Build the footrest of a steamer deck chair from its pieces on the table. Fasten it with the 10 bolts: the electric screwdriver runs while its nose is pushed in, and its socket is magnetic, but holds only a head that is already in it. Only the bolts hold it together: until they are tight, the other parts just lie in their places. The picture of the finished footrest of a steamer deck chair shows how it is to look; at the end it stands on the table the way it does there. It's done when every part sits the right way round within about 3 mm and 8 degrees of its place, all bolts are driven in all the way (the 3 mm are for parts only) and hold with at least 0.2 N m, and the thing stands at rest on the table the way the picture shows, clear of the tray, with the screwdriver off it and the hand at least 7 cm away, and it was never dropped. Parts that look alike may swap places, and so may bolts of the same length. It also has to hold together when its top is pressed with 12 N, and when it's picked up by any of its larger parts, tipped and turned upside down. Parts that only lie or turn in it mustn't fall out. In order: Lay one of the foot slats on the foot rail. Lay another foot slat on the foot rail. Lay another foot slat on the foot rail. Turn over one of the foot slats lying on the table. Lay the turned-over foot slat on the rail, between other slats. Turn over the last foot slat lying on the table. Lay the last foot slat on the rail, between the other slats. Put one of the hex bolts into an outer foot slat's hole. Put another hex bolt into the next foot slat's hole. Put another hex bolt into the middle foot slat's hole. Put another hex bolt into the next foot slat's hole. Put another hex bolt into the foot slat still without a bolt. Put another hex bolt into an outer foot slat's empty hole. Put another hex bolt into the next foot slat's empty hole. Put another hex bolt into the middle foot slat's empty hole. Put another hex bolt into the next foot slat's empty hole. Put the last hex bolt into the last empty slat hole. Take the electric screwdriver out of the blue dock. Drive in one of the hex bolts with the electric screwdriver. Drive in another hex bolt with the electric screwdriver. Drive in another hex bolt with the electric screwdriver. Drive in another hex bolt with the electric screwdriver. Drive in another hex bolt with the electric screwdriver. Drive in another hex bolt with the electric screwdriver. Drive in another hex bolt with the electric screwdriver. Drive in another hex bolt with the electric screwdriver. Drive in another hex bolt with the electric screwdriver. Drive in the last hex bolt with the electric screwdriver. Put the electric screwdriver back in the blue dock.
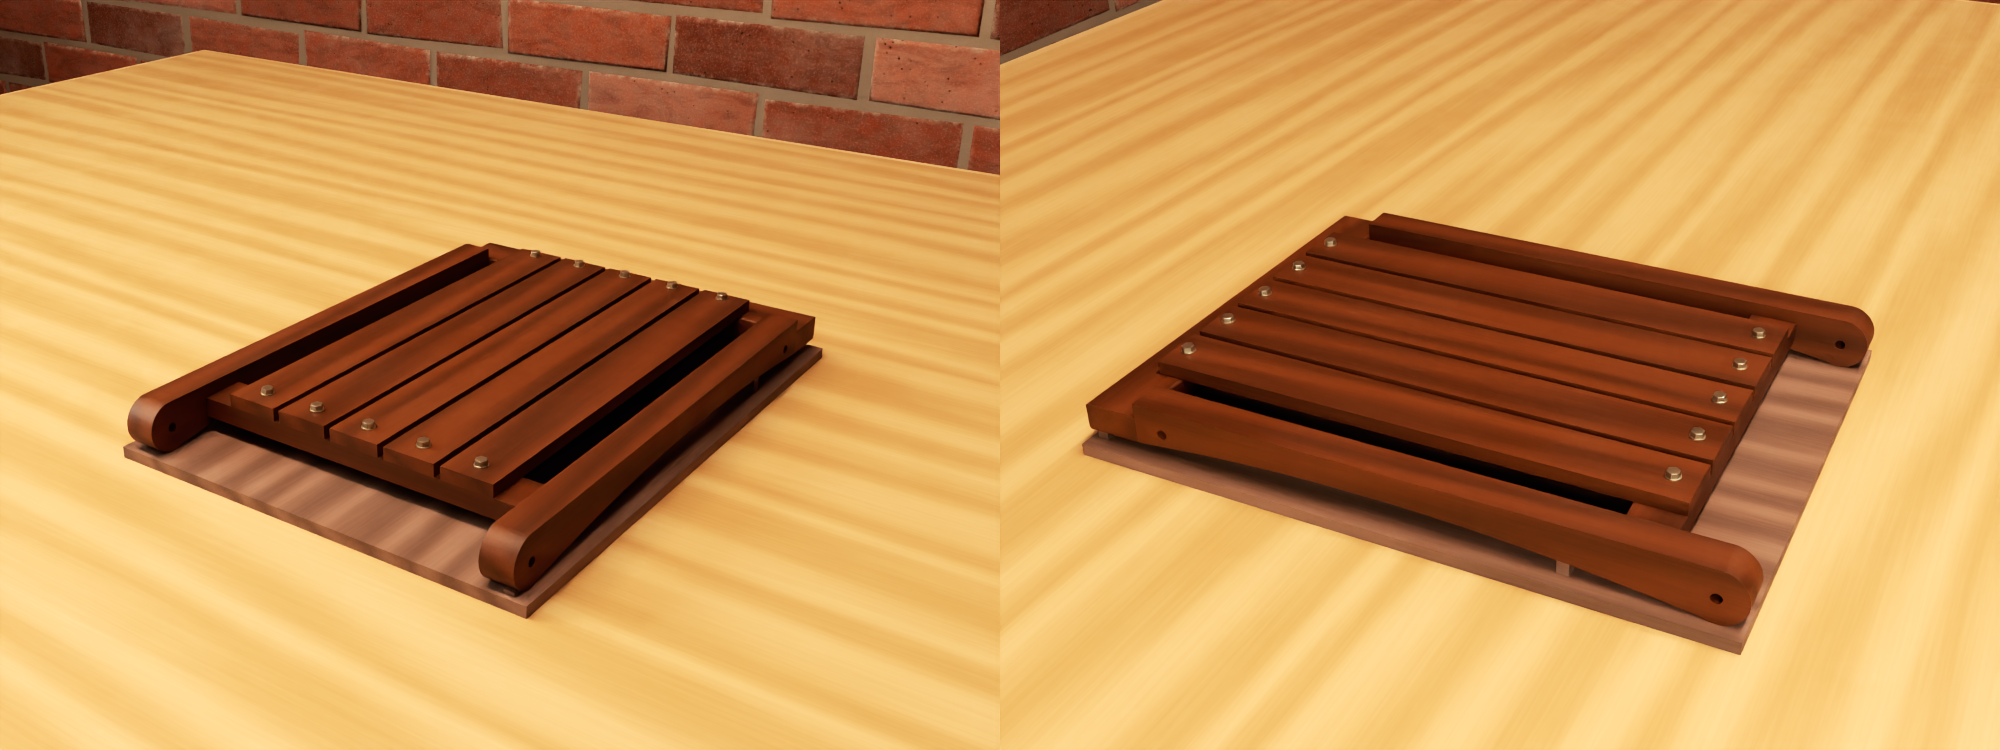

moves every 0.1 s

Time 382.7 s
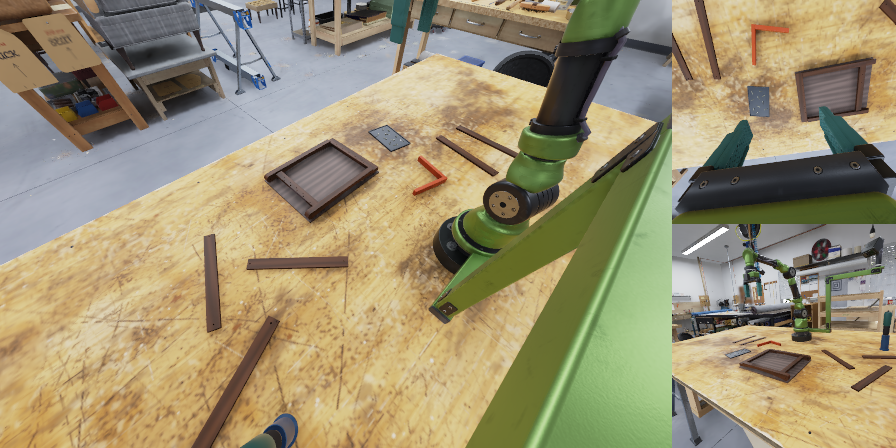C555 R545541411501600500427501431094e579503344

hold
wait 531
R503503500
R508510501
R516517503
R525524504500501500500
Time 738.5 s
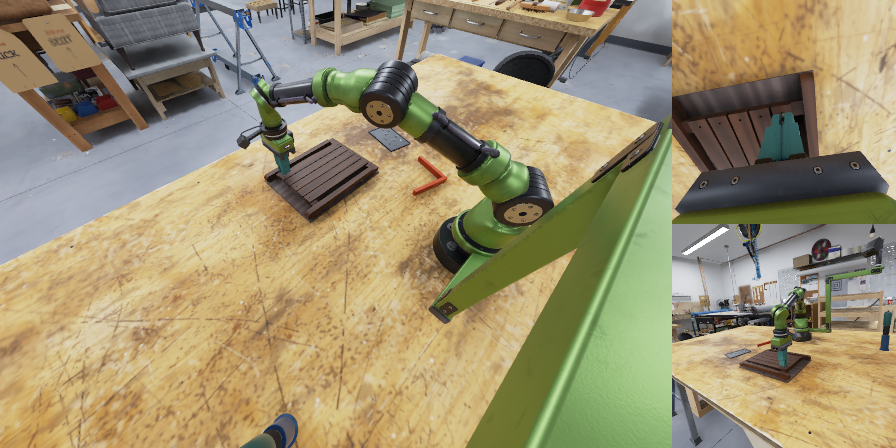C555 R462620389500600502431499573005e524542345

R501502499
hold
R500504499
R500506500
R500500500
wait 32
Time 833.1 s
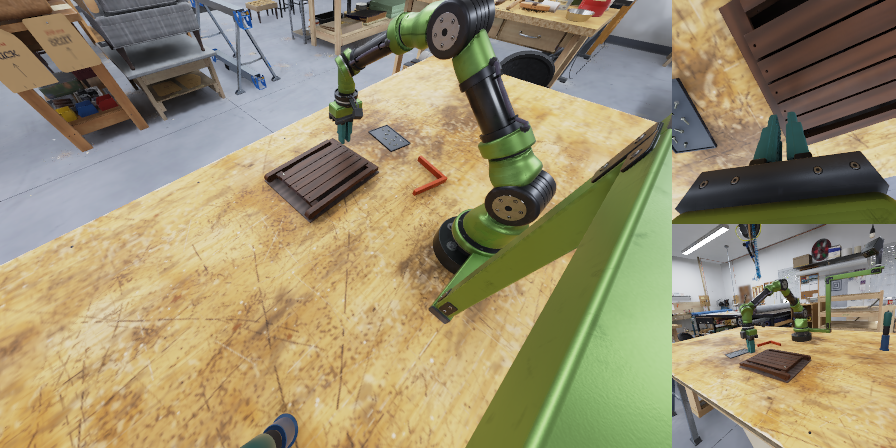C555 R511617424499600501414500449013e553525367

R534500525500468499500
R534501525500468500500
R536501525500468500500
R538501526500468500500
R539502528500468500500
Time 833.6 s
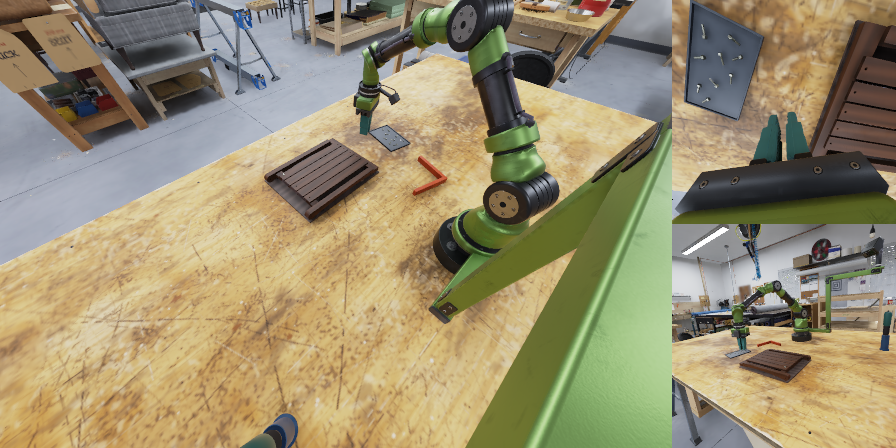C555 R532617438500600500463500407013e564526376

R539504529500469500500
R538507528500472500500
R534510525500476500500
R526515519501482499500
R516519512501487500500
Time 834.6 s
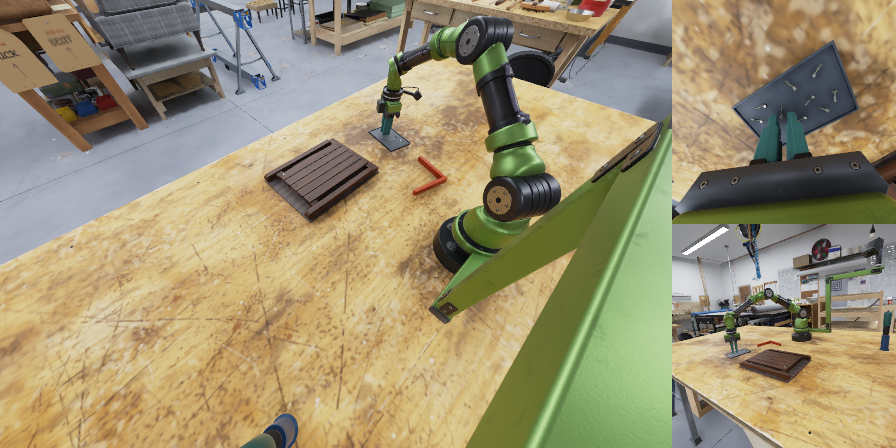C555 R552628453500600500515500401013e575536387

hold
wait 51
R500500501501503500500
R501500501501507500500
R501501501500507500500
R500503501500504500500
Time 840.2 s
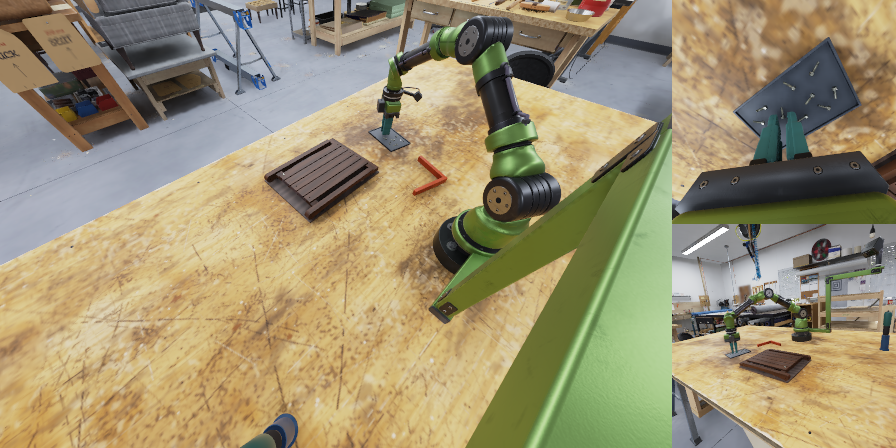C555 R553628453500600500507500400013e575536387

R499504500500502500500
R499504500
R500504500
R500503500
R500502500
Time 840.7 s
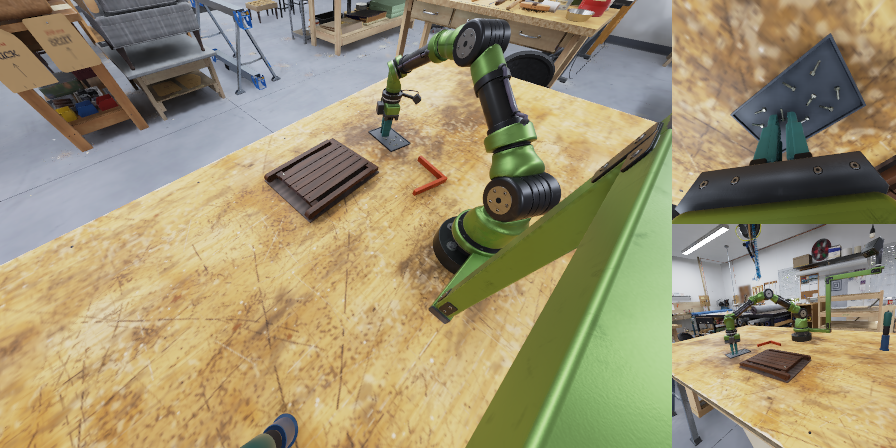C555 R552630453500600501506501400013e575537388

hold
R500500500500500500494
R501500500
hold
hold
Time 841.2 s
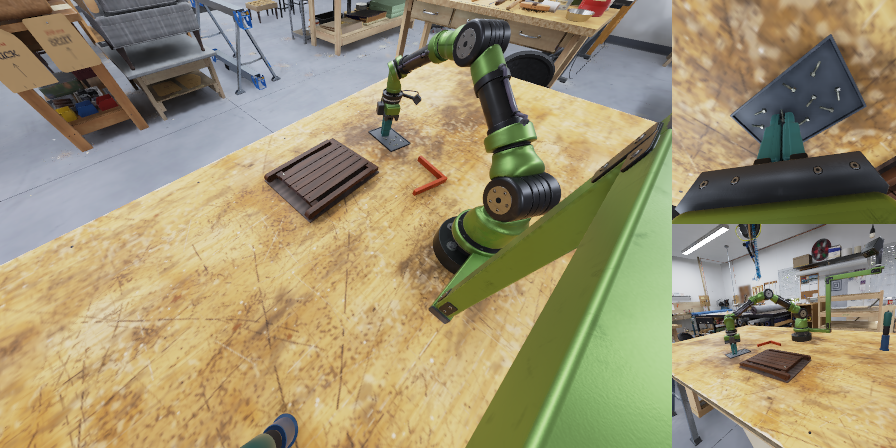C555 R553630453500600501506501400006e575537388

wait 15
R500498500
R500491500
R498481498500499500500
R492473492500497500500
R483471484500495500500
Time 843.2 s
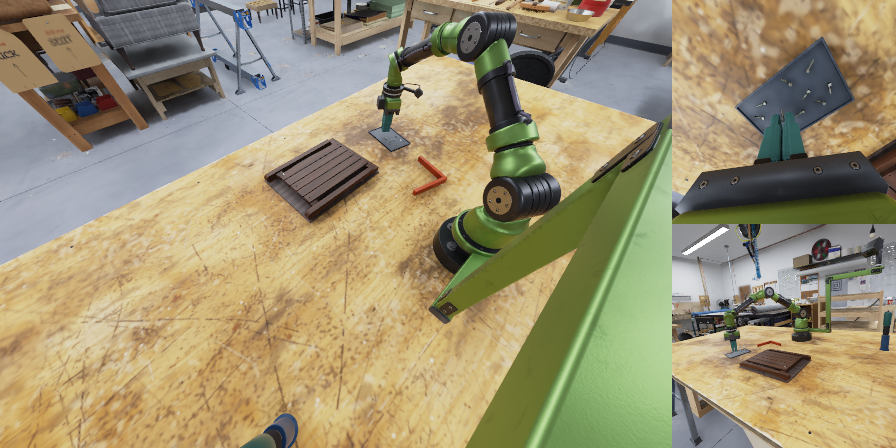C555 R551623452500600501508501400006e575533385

R472477475500493500500
R464485467500491500500
R461492464500489500500
R461496464500489500500
R460497464499489500500
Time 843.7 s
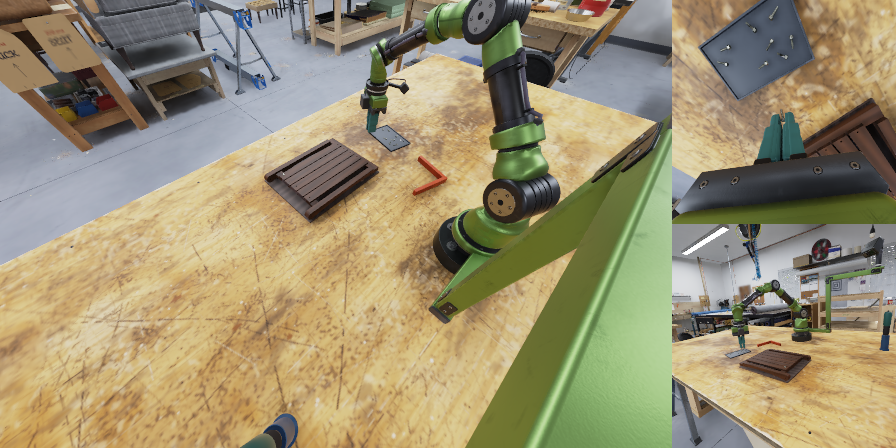C555 R535616438500600501522501403006e569524375

R459497464499488500500
R459497463500488500500
R459498463500488500500
R459499463500488500500
R460500464499488500500
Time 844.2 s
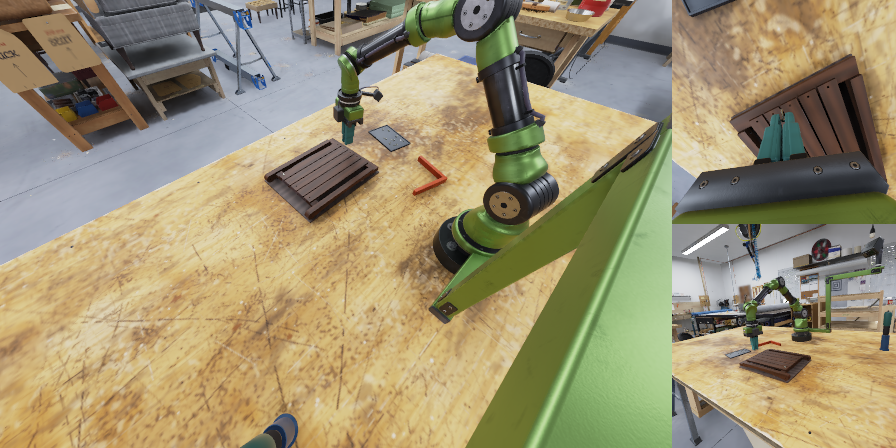C555 R511614417500600501545501411006e561521368

R460499464499488500500
R461498464500489500500
R460499464500489500500
R461501465500490500500
R465504467500492501500
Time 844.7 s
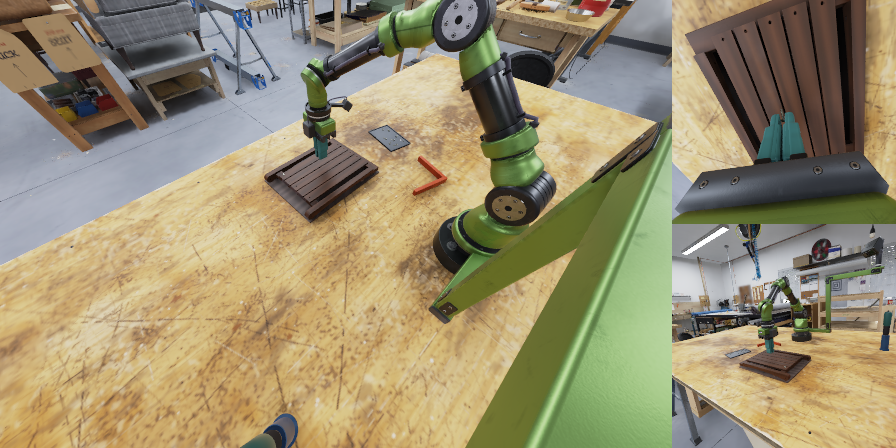C555 R490614398500600501562500422006e551523363

R470507471500494501500
R478511479500495500500
R485516486
R492516493500498500500
R498513498
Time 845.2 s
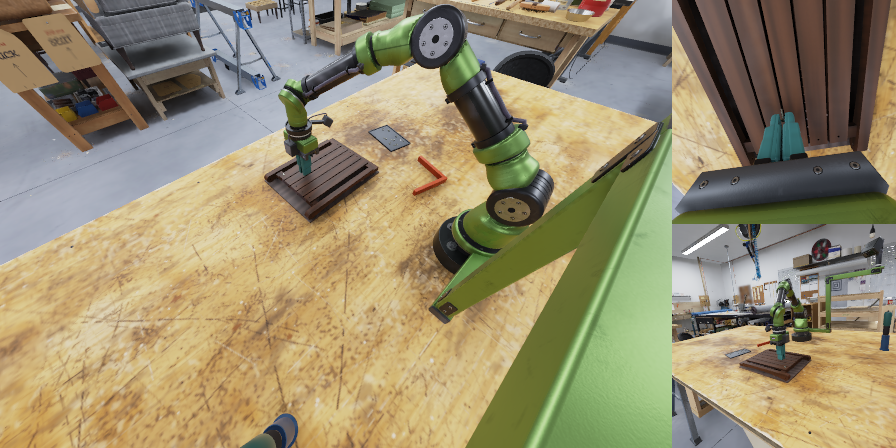C555 R479620387500600501568500427006e543528361

R500508500
R500504501
R500501501
hold
R500500500
hold
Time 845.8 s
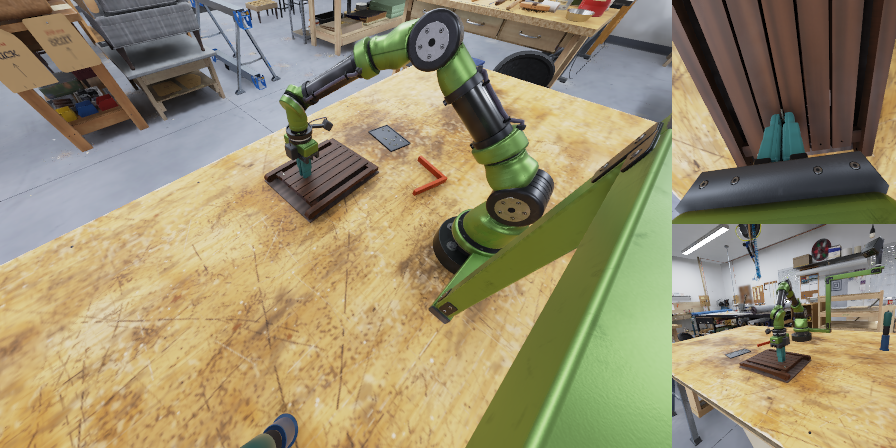C555 R479623388500600501569500427006e543529361

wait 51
R501501499500500500506
hold
R500500500
hold
hold
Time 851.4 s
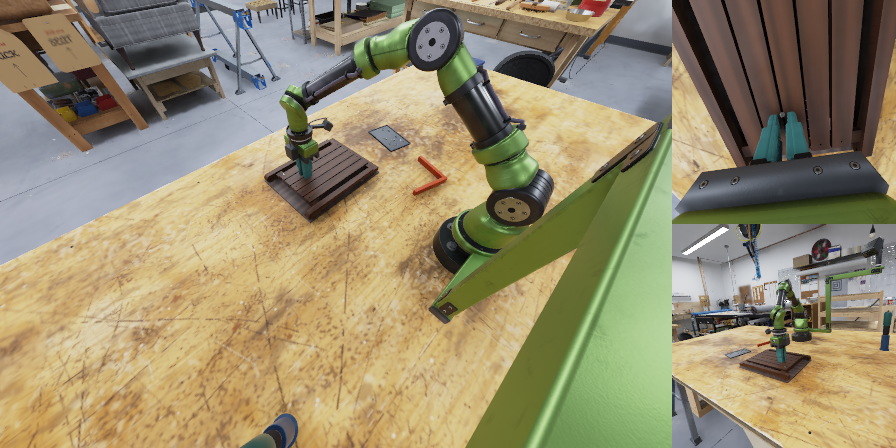C555 R479623387500600501569500427012e543529361

R500502501
R501503501500501500488
hold
R500501500
hold
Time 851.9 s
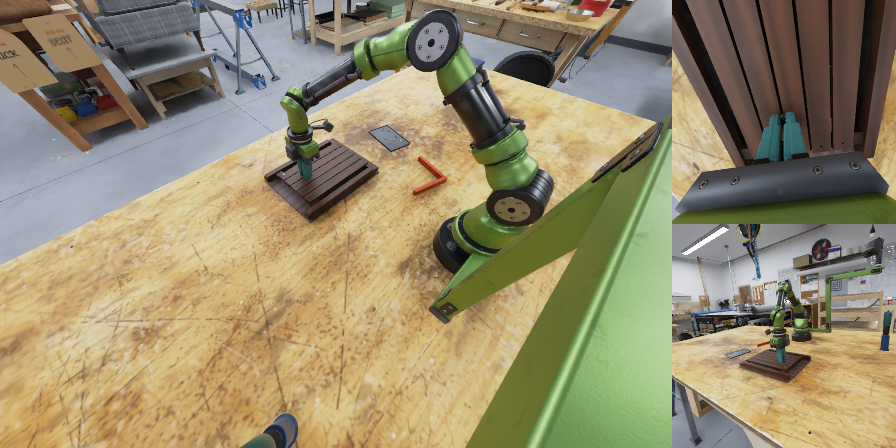C555 R479624388500600500568500427006e543529361

hold
hold
hold
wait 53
R498500499
R495498496
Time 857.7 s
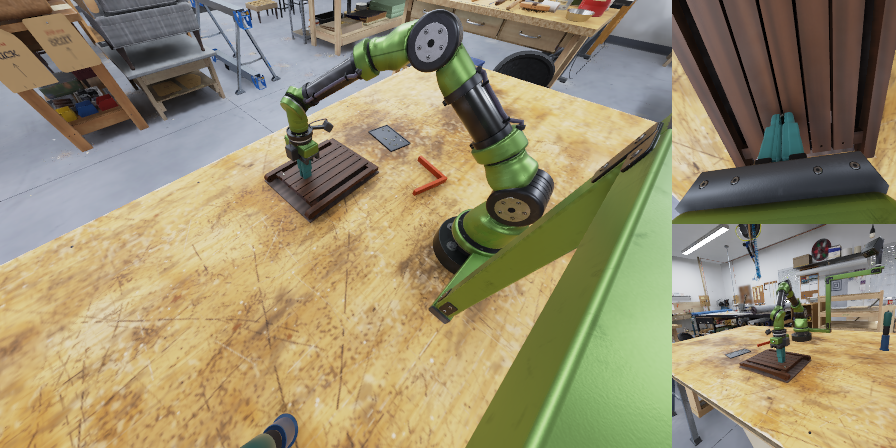C555 R479623387500600500568500427005e542529361

R492496492
R490494490
R489493489
R488493489
R489493490
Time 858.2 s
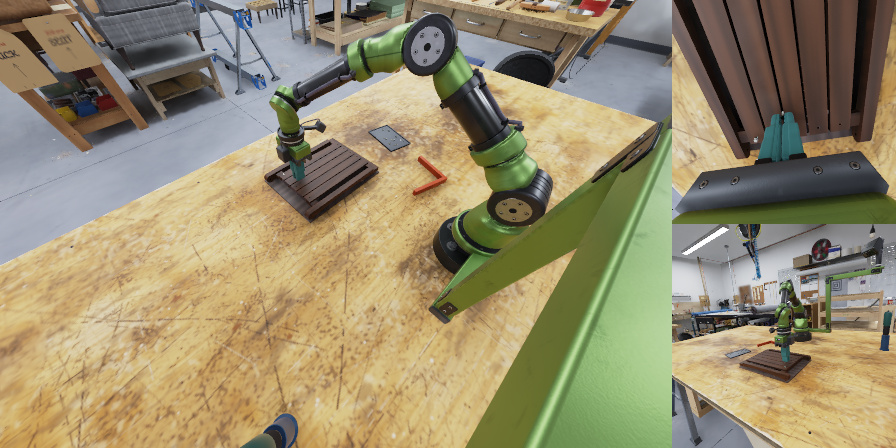C555 R473620382500600501568501427005e540530359

R490493491
R490494493
R489496496501500501500
R488500499502500502500
R489502502502500502500
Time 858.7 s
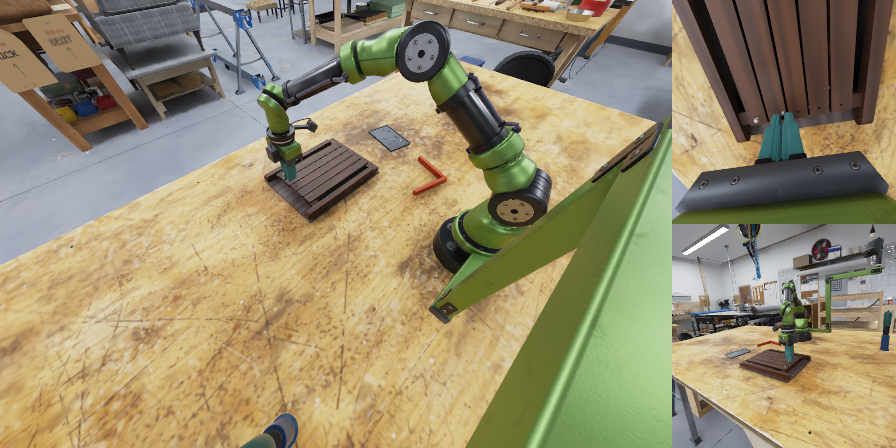C555 R468618379499600502568502427005e537531357

R491503502
R495503501
R498503500500500501500
hold
hold
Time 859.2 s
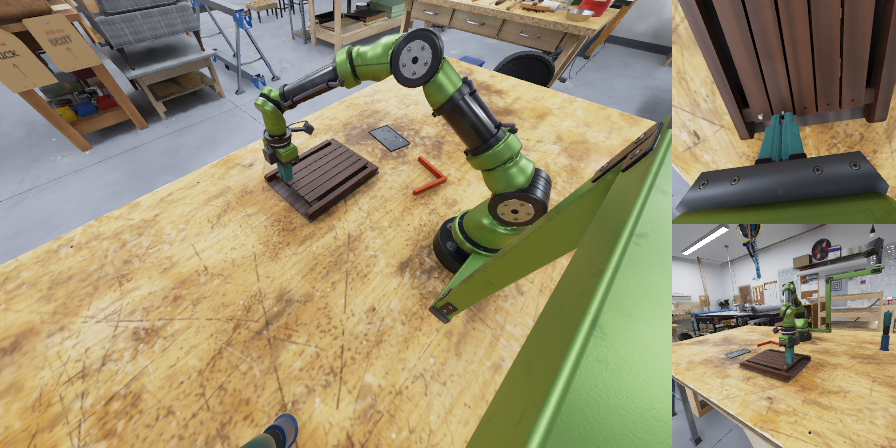C555 R465620380497600503568504427005e536533357

R500499500
hold
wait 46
R500501500499500499500
R500501500497500498500
R499502500497499497500
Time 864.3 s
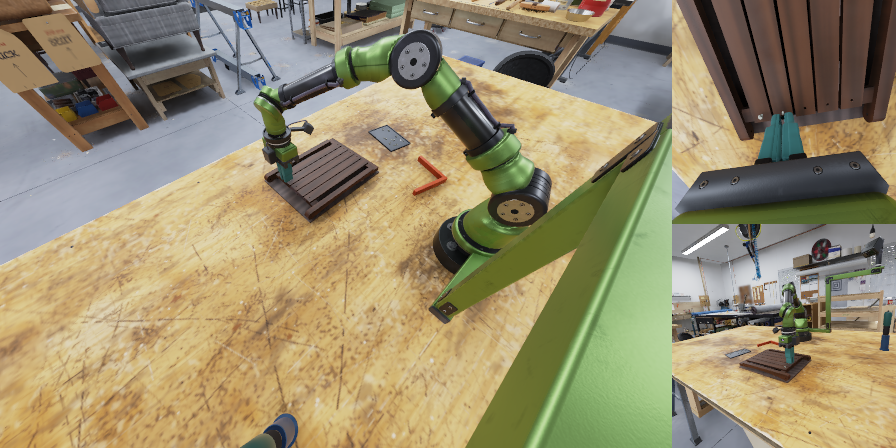C555 R465620380498600502568503427005e535534357

hold
R500502500
R501501501
hold
R501500500
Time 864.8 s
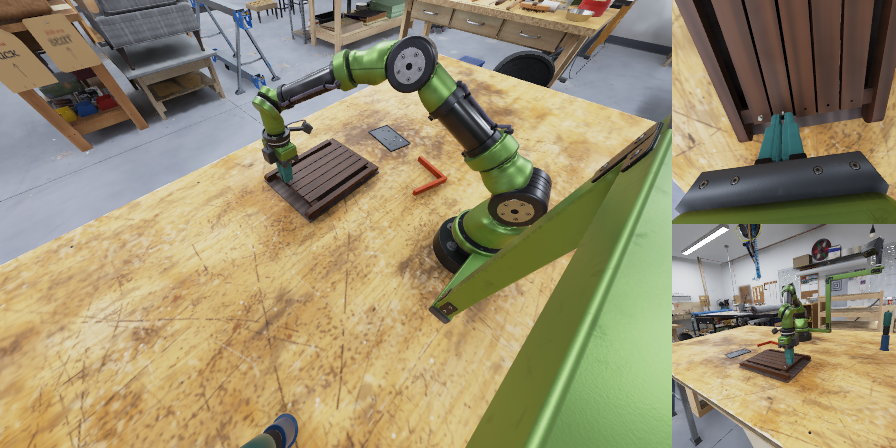C555 R465620380500600500568500427005e534535358

hold
R500500500
R499500501
hold
R500501501
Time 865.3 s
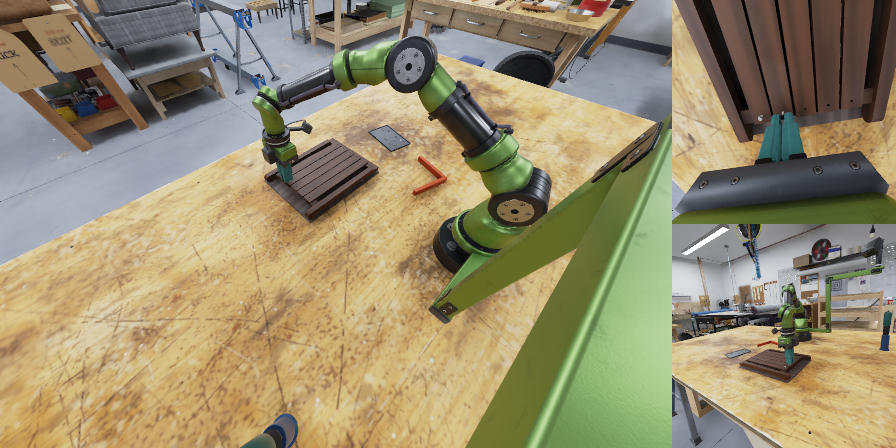C555 R465620380500600499568499427005e534535358

R500503500
R500504500
R500504500
R500503500
hold
